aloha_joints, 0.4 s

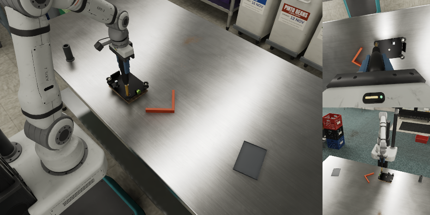R joints -15 9 123 0 47 21, 444 106 214, 0 0 -100, 11 99 0, 34. Torso joints 460. Base. Camera -43 -594 923, 47 46 -75, 70 -72 -1
[-0.267, 0.158, 2.155, 0.001, 0.828, 0.372, 0.31, 0.460, 0.000, 0.000, 0.000]

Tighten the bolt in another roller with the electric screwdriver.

[-0.266, 0.166, 2.158, -0.001, 0.817, 0.373, 0.00, 0.460, 0.000, 0.000, 0.000]
